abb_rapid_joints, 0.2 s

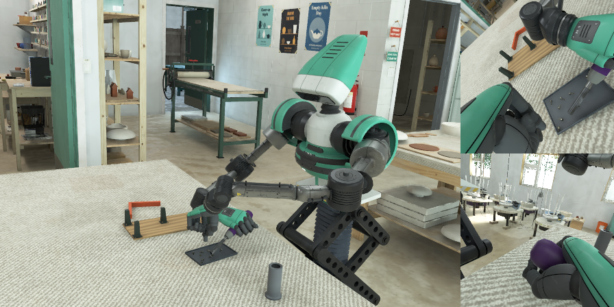R joints 47 20 -52 75 109 -91 -61, 363 18 44, -58 22 -78, -21 89 41, 0, tips 35 62 104, 20 35 72, 5 36 68, -9 32 63, -22 31 60. L joints 81 35 -78 73 104 -62 -52, 578 84 96, 0 1 -100, -15 99 1, 0, tips 21 -44 81, 17 -48 124, 6 -43 74, -10 -40 66, -22 -39 60. Torso joints 229. Base. Camera 1114 1171 686, -47 -84 -25, -88 48 5
T_ROB_R: MoveAbsJ [46.8,20.3,-51.8,75.1,108.7,-90.7,-61.0], vmax, fine, tool0;
T_ROB_R: g_MoveTo 0.0;
T_ROB_R: Set_thumb [35.5,61.8,103.7];
T_ROB_R: Set_index [19.7,35.2,71.5];
T_ROB_R: Set_middle [5.5,36.2,68.5];
T_ROB_R: Set_ring [-9.4,32.2,63.4];
T_ROB_R: Set_little [-22.1,31.1,60.4];
T_ROB_L: MoveAbsJ [80.9,34.5,-78.4,72.6,104.3,-62.0,-51.9], vmax, fine, tool0;
T_ROB_L: g_MoveTo 0.0;
T_ROB_L: Set_thumb [20.6,-44.0,80.7];
T_ROB_L: Set_index [17.2,-47.5,124.4];
T_ROB_L: Set_middle [5.7,-43.5,73.9];
T_ROB_L: Set_ring [-9.6,-39.9,66.0];
T_ROB_L: Set_little [-22.2,-39.2,59.8];
Set_torso [228.6];
Set_base [0.0,0.0,0.0];

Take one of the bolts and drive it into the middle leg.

T_ROB_R: MoveAbsJ [44.3,23.3,-51.1,81.2,108.4,-88.7,-58.7], vmax, fine, tool0;
T_ROB_R: Set_thumb [34.2,64.9,102.2];
T_ROB_R: Set_index [21.6,45.2,54.5];
T_ROB_R: Set_middle [5.8,45.2,55.6];
T_ROB_R: Set_ring [-10.5,43.2,54.4];
T_ROB_R: Set_little [-20.9,39.3,48.4];
T_ROB_L: MoveAbsJ [81.0,34.6,-78.5,72.9,104.2,-61.9,-51.7], vmax, fine, tool0;
T_ROB_L: Set_thumb [20.6,-44.0,80.6];
T_ROB_L: Set_index [16.9,-48.3,125.0];
T_ROB_L: Set_middle [5.7,-43.5,74.0];
T_ROB_L: Set_ring [-9.6,-39.9,66.1];
